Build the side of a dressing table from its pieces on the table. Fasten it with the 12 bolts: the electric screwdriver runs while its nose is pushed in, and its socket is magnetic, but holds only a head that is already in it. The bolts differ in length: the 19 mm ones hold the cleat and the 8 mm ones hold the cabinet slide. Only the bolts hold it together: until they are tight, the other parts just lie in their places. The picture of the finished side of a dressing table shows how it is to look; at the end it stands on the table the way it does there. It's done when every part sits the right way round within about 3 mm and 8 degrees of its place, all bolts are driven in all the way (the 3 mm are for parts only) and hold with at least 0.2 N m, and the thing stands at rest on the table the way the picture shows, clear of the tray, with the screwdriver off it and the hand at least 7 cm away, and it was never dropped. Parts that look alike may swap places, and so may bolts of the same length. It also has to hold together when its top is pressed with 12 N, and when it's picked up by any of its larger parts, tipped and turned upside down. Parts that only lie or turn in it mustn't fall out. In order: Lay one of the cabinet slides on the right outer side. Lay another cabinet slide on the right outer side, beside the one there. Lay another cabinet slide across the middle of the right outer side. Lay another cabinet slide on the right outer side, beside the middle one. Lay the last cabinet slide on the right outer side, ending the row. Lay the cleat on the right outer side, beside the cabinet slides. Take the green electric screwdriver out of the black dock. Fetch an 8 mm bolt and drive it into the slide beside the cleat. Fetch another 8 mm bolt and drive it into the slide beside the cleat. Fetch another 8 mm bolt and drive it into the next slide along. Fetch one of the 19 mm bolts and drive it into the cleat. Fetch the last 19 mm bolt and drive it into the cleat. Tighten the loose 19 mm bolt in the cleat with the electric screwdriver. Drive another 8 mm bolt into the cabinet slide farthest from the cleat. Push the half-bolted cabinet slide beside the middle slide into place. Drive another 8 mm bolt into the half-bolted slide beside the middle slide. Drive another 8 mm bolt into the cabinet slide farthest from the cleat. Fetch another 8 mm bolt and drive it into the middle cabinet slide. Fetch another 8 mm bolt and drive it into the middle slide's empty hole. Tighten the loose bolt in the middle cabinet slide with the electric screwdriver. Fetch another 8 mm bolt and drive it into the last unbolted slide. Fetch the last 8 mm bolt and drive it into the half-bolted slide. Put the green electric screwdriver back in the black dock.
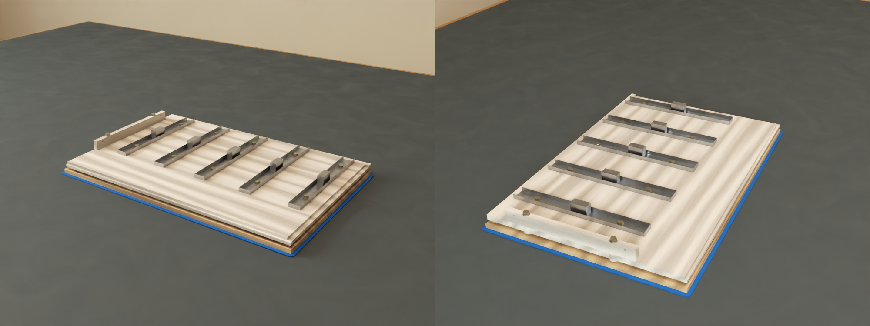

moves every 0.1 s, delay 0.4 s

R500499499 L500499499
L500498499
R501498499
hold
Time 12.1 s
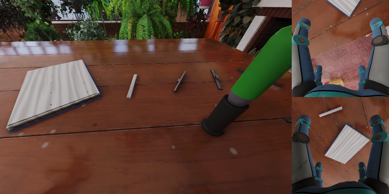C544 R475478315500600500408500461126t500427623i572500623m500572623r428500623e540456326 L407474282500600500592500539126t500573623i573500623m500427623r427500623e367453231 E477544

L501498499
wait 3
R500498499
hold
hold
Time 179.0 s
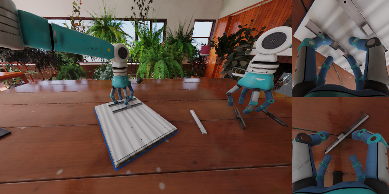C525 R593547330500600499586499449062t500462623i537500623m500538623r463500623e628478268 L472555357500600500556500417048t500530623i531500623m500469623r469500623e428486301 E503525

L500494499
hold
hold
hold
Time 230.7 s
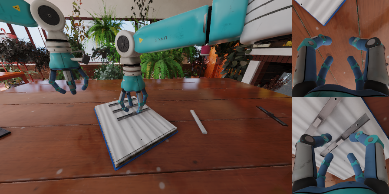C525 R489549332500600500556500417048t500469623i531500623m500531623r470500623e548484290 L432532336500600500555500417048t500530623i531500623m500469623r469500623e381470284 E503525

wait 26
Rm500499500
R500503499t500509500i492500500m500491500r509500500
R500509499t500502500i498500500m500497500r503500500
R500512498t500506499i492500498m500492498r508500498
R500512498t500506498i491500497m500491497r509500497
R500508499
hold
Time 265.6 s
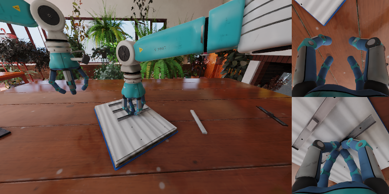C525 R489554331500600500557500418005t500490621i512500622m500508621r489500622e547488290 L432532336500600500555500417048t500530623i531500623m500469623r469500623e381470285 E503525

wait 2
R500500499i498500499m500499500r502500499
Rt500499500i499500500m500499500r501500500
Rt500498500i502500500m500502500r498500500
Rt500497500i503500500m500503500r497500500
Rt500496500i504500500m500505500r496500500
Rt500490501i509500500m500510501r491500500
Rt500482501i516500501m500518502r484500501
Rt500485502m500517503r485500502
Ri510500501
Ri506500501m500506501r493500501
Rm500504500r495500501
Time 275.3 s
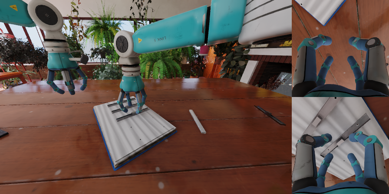C525 R488549331500600500557500418049t500469623i531500624m500531623r469500623e547484291 L431532336500600500556500417048t500530623i531500623m500469623r469500623e381470283 E502525

hold
hold
hold
hold
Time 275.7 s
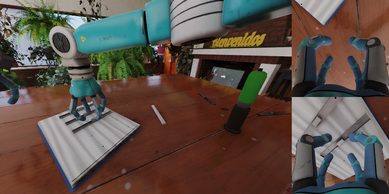C525 R453548321500600500582500443049t500469623i531500624m500531623r469500623e523484304 L398532306500600500581500442048t500530623i531500623m500469623r469500623e369470240 E480525

hold
hold
hold
hold
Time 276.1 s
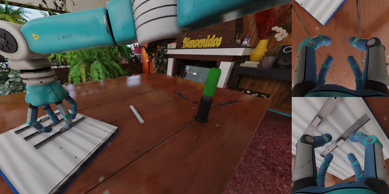C525 R435548310500600500592500460049t500469623i531500624m500531623r469500623e506484307 L383532284500600500591500459048t500530623i531500623m500469623r469500623e368470214 E471525

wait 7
R502494500t500493500i507500499m500506500r494500500
R504484501
R512481507500498500500
R527488517500495500500i503500500
R540495526500494500500
R545498529500493500500
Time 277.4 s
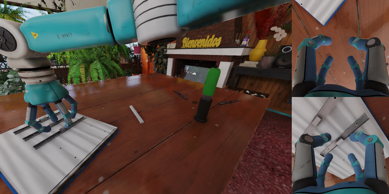C525 R435547310500600500592500460055t500466623i534500623m500534623r466500623e506484308 L383532284500600500591500459048t500530623i531500623m500469623r469500623e368470214 E471525

R546499529500492500500
R545499528500493500500
R545499529500493500500
R546499529500492499500
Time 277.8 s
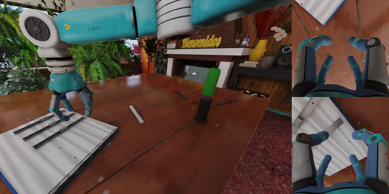C525 R448543319500600500594500467061t500463623i538500623m500537623r463500623e517481318 L383532284500600500591500459048t500530623i531500623m500469623r469500623e368470213 E471525

R546498529500493499500
R545498529500493500500
R545498530500493500500
R545498530500493500500
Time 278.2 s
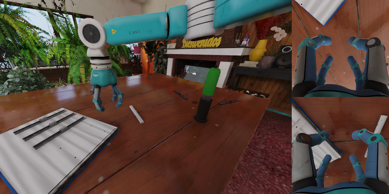C525 R468543332499600500598501478061t500463623i538500623m500537623r463500623e538480329 L383532284500600500591500459048t500530623i531500623m500469623r469500623e368470213 E471525

R545498529500492500500
R546498530500492499500
R545498530500493499500
R545499529500493500500
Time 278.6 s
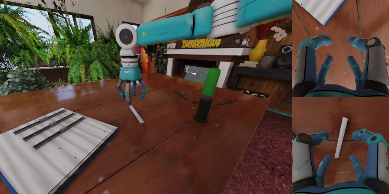C525 R488543345500600500599500489061t500463623i538500623m500537623r463500623e557478333 L383532284500600500591500459048t500530623i531500623m500469623r469500623e368470213 E471525

R545500529500493500500
R545499530500493500500
R544499530500492500500
R544498529500492500500
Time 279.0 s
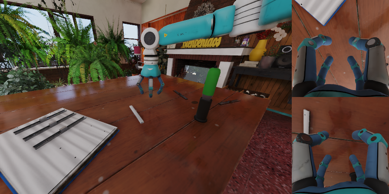C525 R508542359500600500600500501061t500463623i538500623m500537623r463500623e573477333 L383532284500600500591500459048t500530623i531500623m500469623r469500623e368470213 E471525

R546498529500493500500
R545498528500493500500
R543498527501493500500
R539499525501494499500
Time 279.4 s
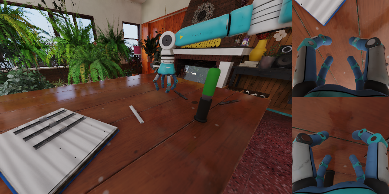C525 R528543372500600500599500512061t500463623i538500623m500537623r463500623e585476331 L383532284500600500591500459048t500530623i531500623m500469623r469500623e368470214 E471525

R529502518500495499500
R516508510500497500500
R507509504
hold
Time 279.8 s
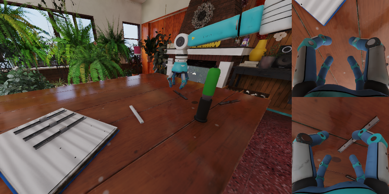C525 R547543385500600500597500522061t500463623i538500623m500537623r463500623e591475329 L383532284500600500591500459048t500530623i531500623m500469623r469500623e368470214 E471525

hold
hold
hold
hold
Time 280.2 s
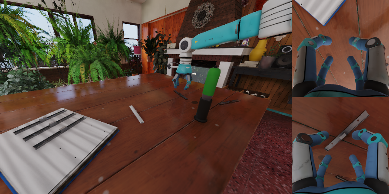C525 R554546389500600499597500526061t500463623i538500623m500537623r463500623e591478329 L383532284500600500591500459048t500530623i531500623m500469623r469500623e368470213 E471525

hold
hold
hold
hold
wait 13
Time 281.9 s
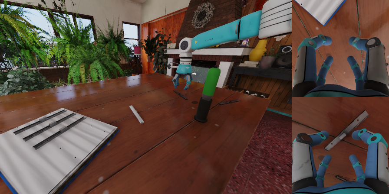C525 R554546389500600500597500526061t500463623i538500623m500537623r463500623e591478329 L383532284500600500591500459048t500530623i531500623m500469623r469500623e368470214 E471525

hold
hold
hold
hold
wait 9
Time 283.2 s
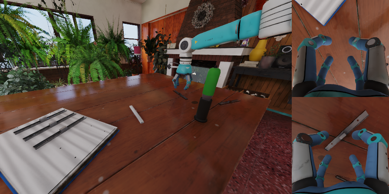C525 R554546389500600500597500526061t500463623i538500623m500537623r463500623e591478329 L383532284500600500591500459048t500530623i531500623m500469623r469500623e368470214 E471525

hold
hold
hold
hold
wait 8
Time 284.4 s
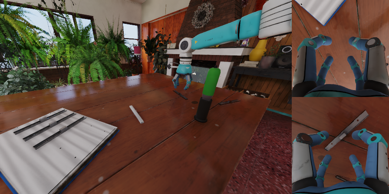C525 R554546389500600500597500526061t500463623i538500623m500537623r463500623e591478329 L383532284500600500591500459048t500530623i531500623m500469623r469500623e368470214 E471525

hold
hold
hold
hold
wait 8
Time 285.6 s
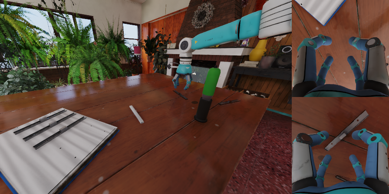C525 R554546389500600500597500526061t500463623i538500623m500537623r463500623e591478329 L383532284500600500591500459048t500530623i531500623m500469623r469500623e368470214 E471525

hold
hold
hold
hold
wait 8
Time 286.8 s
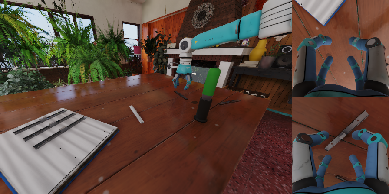C525 R554546389500600500597500526061t500463623i538500623m500537623r463500623e591478329 L383532284500600500591500459048t500530623i531500623m500469623r469500623e368470214 E471525

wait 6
R500504501t500508500i492500500m500492500r508500500
R500514503t500512500i488500500m500488500r512500500
R500519503t500512500i488500500m500488500r512500500
R500518502500499500500t500508500i489500500m500489500r511500500
R500515501t500504499i495500499m500494499r505500499
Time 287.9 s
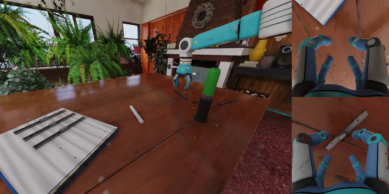C525 R554546389500600500597500526061t500463623i537500623m500537623r463500623e591478329 L383532284500600500591500459048t500530623i531500623m500469623r469500623e368470214 E471525

R500514500t500507498i491500497m500491497r508500497
R501510500t500507498i492500497m500492497r508500497
Rr506500498
Rt500503499i496500499m500496499r504500499
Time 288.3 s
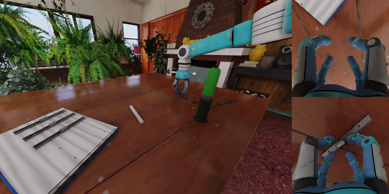C525 R554554390500600499596500527034t500476623i524500623m500524623r476500623e588482329 L383532284500600500591500459048t500530623i531500623m500469623r469500623e368470213 E471525

Rt500502500i497500500r503500500
Ri499500500r502500500
R500498499t500502500i498500500m500498500r502500500
Rm500498500r503500500
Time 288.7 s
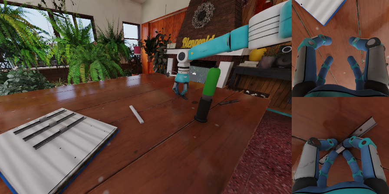C525 R554558390500600499596500527020t500483621i516500620m500516620r484500620e586485329 L383532284500600500591500459048t500530623i531500623m500469623r469500623e368470213 E471525

Rt500502499i497500499m500498499r503500499
Rt500502500i497500499m500498500r503500499
Rt500502500i497500499m500498500r503500499
hold
Rt500501500i496500499m500498500r504500499
Rt500501500
Rt500501500i495500499
hold
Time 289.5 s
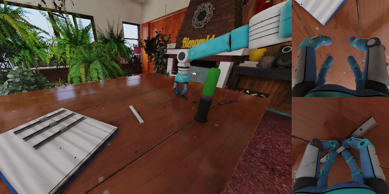C525 R554558390500600500596500527011t500487621i514500621m500512620r486500621e587484330 L383532284500600500591500459048t500530623i531500623m500469623r469500623e368470214 E471525

Rm500499499r504500498
hold
Ri496500498
Rm500499500
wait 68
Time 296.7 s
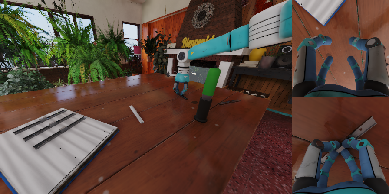C525 R554558390500600500596500527008t500489621i514500621m500510620r486500621e587484330 L383532284500600500591500459048t500530623i531500623m500469623r469500623e368470214 E471525

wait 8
R500498499
R500491499
R500482500
R500471500
R499464497
R489463489500502500500
R478469480500505500500
R469480473500506500500
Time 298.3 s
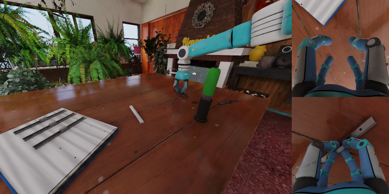C525 R553553390500600500596500527008t500489621i514500621m500510620r486500621e587483329 L383532284500600500591500459048t500530623i531500623m500469623r469500623e368470213 E471525

R465492468500507500500
R463497466500508500500
R463497466500508500500e491496503
R462497465499507500500
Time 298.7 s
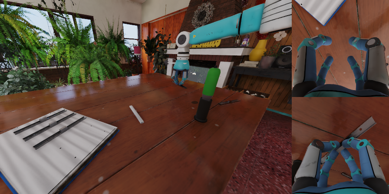C525 R547539385500600500598500522008t500489621i514500621m500510620r486500621e591475329 L383532284500600500591500459048t500530623i531500623m500469623r469500623e368470214 E471525

R461497465499507500500
R461498465500508500500
R462496466500508500500
R462495465500507500500
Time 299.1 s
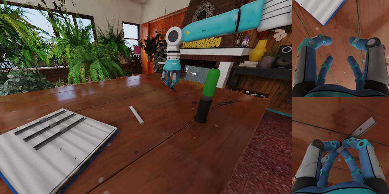C525 R530539370500600500599500511008t500489621i514500621m500510620r486500621e590474329 L383532284500600500591500459048t500530623i531500623m500469623r469500623e368470214 E471525

R462496465500507501500
R462497465500508501500
R463497466500508500500e469501504
R463498466500507500500
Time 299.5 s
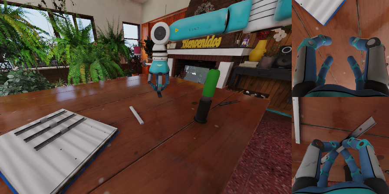C525 R513539355501600500600499499008t500489621i514500621m500510620r486500621e582475332 L383533284500600500591500459048t500530623i531500623m500469623r469500623e368470214 E471525

R462498465500507500500
R461497465500508500500
R463498466500508500500
R463497467500507500500
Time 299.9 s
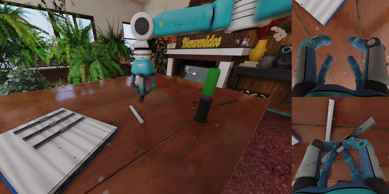C525 R496537340500600500599500488008t500489621i514500621m500510620r486500621e569474334 L383532284500600500591500459048t500530623i531500623m500469623r469500623e368470214 E471525

R462497466500507500500
R462498466500508501500
R464498467500507501500
R468497470500506500500
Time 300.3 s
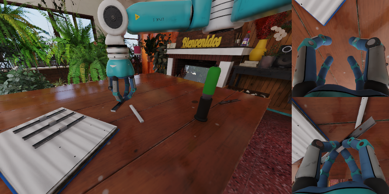C525 R481532325501600500597499476008t500489621i514500621m500510620r486500621e554471332 L385527284500600500591500458048t500530623i531500623m500469623r469500623e370466214 E471525

R473497474500506500500
R480498481500504501500
R487498488500502501500
R493498493500501500500
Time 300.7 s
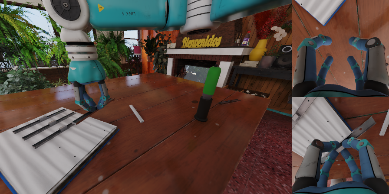C525 R464531311500600500594500466008t500489621i514500621m500510620r486500621e537472328 L385527284500600500591500458048t500530623i531500623m500469623r469500623e370466214 E471525

R498498497
hold
hold
hold
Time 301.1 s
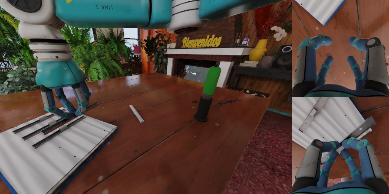C525 R456531304500600500592500461008t500489621i514500621m500510620r486500621e526472323 L385527284500600500591500458048t500530623i531500623m500469623r469500623e370466214 E471525

hold
hold
hold
hold
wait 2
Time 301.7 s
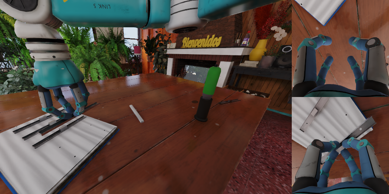C525 R456531303500600500592500461008t500489621i514500621m500510620r486500621e525472322 L385527284500600500591500458048t500530623i531500623m500469623r469500623e370466214 E471525

hold
hold
hold
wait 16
R500500500
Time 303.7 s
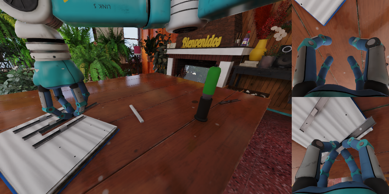C525 R456531303500600500592500461008t500489621i514500621m500510620r486500621e525472322 L385527284500600500591500458048t500530623i531500623m500469623r469500623e370466214 E471525

R497509500
R494518501
R491524501
R490526501
R492523500
R494519500500500501500
R497512500
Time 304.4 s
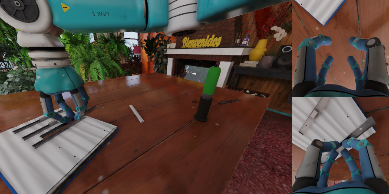C525 R454535304501600500592499460008t500489621i514500621m500510620r486500621e524475321 L385527284500600500591500458048t500530623i531500623m500469623r469500623e370466214 E471525

R499507499
R500506499
R501505499
hold
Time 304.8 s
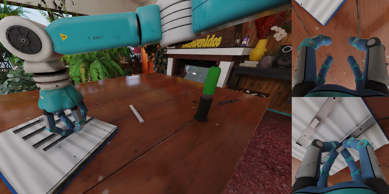C525 R451546305500600500592500460008t500489621i514500621m500510620r486500621e521481318 L385527284500600500591500458048t500530623i531500623m500469623r469500623e370466214 E471525

R500499499t500501500i496500499m500498500r504500499
Rr504500499
hold
Rt500502500i496500499m500498499r504500499
